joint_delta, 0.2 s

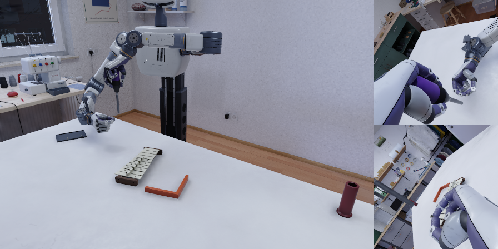R joints 22 33 -44 81 143 -44 -16, 504 -37 139, -34 94 2, 94 34 0, 0, tips 17 40 106, 19 52 108, 7 45 63, -10 43 56, -22 42 51. L joints 98 32 -91 108 85 -57 21, 508 -13 323, 1 1 -100, -53 85 1, 27, tips 15 -23 124, 23 -65 125, 6 -65 125, -10 -44 56, -22 -42 51. Torso joints 724. Base. Camera 1510 714 617, -87 -33 -38, -36 93 1

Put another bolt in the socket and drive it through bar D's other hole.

R472448543474501467499501t503519487i504483486m500500501r500500500l500500500 L499499504501509500485485t503465487i498516495m500514495r500500500l500500501 B500500500
